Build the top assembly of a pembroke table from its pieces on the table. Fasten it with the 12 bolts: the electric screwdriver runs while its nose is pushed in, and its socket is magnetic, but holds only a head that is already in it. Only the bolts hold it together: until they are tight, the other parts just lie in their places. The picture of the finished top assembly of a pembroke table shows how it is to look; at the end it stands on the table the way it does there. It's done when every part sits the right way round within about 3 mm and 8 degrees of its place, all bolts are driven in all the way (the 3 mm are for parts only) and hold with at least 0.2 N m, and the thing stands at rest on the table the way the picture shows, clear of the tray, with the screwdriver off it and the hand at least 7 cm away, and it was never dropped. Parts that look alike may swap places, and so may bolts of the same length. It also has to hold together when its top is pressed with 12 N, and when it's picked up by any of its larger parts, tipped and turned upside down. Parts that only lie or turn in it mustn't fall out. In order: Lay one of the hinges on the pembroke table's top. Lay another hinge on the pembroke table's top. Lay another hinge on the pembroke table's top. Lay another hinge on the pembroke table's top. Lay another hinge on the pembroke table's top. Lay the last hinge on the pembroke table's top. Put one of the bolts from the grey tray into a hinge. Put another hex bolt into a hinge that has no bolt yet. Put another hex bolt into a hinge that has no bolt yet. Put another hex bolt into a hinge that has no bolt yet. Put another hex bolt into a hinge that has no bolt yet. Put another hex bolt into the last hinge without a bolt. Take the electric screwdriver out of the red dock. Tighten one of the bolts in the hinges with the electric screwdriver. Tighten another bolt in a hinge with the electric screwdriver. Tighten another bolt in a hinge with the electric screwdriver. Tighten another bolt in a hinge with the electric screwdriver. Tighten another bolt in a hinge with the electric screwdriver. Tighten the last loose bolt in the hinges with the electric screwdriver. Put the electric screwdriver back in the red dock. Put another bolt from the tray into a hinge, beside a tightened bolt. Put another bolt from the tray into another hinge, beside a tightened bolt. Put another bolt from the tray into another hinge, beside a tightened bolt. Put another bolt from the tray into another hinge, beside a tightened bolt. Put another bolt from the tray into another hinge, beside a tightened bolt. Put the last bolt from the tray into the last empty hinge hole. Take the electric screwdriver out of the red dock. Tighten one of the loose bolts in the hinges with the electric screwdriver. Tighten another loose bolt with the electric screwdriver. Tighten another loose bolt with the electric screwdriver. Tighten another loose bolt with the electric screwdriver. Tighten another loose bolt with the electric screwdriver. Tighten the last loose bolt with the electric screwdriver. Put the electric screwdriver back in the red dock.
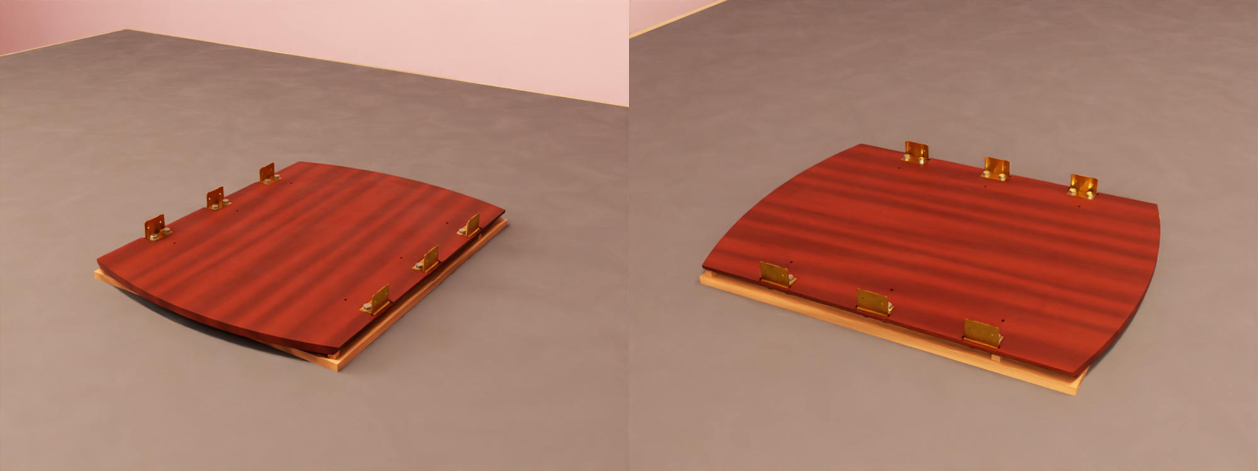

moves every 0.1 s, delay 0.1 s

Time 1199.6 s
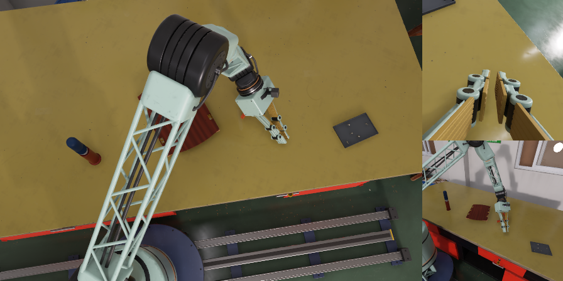C572 R565795346553568449446480418011e489637335

R552502501494505487500
R552502501494504487500
R552503500494504487500
R553503501494504487500
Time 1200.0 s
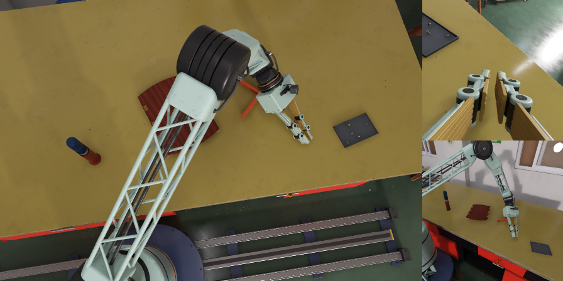C572 R587795346557555439436482425011e501653340

R553503501494505487500
R552503502493504487500
R551504502493504487500
R545504502494503488500
